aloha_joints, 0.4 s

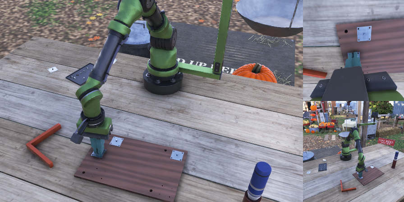R joints -1 38 -12 98 -4 53 142, 445 -61 790, 0 0 -100, -16 99 0, 4. Camera 966 331 1502, -72 -29 -64, -36 93 -1
[-0.018, 0.657, -0.202, 1.705, -0.077, 0.927, 2.475, 0.04]

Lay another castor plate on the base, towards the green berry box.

[-0.015, 0.671, -0.199, 1.704, -0.068, 0.909, 2.475, 0.00]
